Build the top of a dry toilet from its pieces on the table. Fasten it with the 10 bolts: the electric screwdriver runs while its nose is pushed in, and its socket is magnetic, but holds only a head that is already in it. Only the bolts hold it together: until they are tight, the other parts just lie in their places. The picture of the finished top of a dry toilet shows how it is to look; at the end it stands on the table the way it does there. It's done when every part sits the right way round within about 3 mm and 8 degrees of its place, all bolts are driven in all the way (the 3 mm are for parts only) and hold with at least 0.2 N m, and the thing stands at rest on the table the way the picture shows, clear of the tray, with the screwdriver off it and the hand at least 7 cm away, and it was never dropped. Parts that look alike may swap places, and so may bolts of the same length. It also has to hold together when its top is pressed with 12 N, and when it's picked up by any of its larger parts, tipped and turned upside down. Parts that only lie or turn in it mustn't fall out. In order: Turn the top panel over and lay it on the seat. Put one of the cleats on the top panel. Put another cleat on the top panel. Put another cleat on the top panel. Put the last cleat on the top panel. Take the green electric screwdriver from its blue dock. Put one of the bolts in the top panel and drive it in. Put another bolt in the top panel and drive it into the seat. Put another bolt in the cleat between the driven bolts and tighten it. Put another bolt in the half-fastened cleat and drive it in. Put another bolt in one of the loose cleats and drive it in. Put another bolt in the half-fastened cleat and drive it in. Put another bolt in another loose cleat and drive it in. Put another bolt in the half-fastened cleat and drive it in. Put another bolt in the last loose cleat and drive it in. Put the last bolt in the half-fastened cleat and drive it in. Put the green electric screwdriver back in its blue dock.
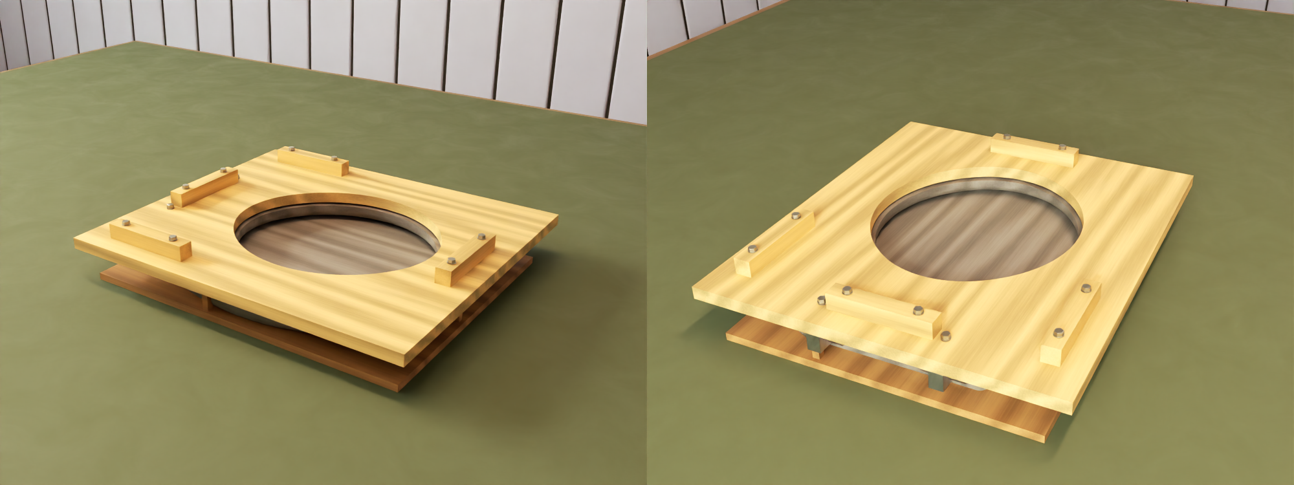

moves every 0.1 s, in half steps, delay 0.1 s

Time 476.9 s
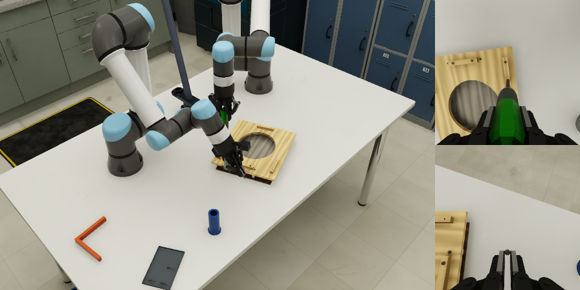C541 R515768524545587481459502409006 L501747582500600499415501553030

hold
hold
hold
hold
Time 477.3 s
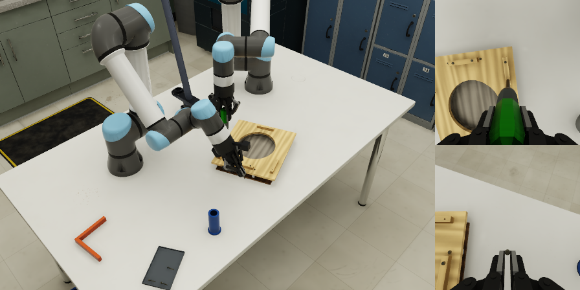C541 R515768524545587481459502409006 L501747582500600499415501553030

L500506500
hold
hold
hold
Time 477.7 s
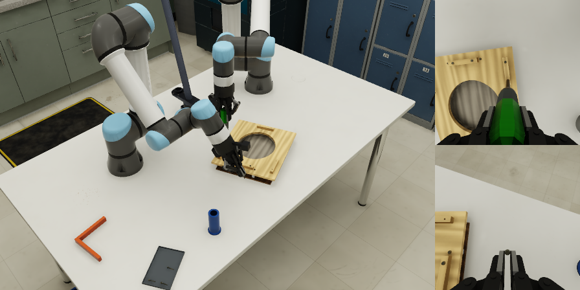C541 R515768524545587481459502409006 L501748582500600498415501553030

hold
hold
hold
hold
